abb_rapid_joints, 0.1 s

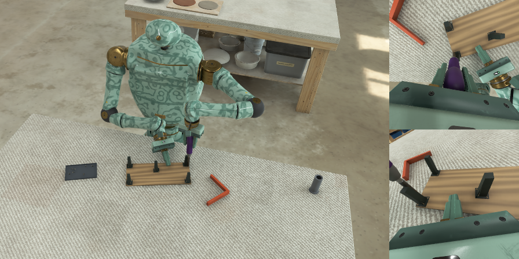R joints 35 9 -75 107 142 73 31, 427 119 22, 70 49 -52, 57 -82 0, 0. L joints 94 55 -83 128 -131 114 22, 405 216 160, 1 0 -100, -21 -98 0, 35. Torso joints 256. Base. Camera 1794 445 1441, -76 -12 -65, -21 98 7
T_ROB_R: MoveAbsJ [34.6,9.0,-75.3,107.0,141.7,73.1,30.9], vmax, fine, tool0;
T_ROB_R: g_MoveTo 0.0;
T_ROB_L: MoveAbsJ [93.6,55.4,-82.6,128.4,-131.3,114.5,22.5], vmax, fine, tool0;
T_ROB_L: g_MoveTo 35.0;
Set_torso [255.7];
Set_base [0.0,0.0,0.0];

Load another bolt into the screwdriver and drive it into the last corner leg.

T_ROB_R: MoveAbsJ [34.7,9.0,-75.3,106.4,142.4,73.2,30.8], vmax, fine, tool0;
T_ROB_R: g_MoveTo 0.2;
T_ROB_L: MoveAbsJ [93.1,55.4,-82.6,128.2,-131.1,114.1,22.3], vmax, fine, tool0;
T_ROB_L: g_MoveTo 25.0;
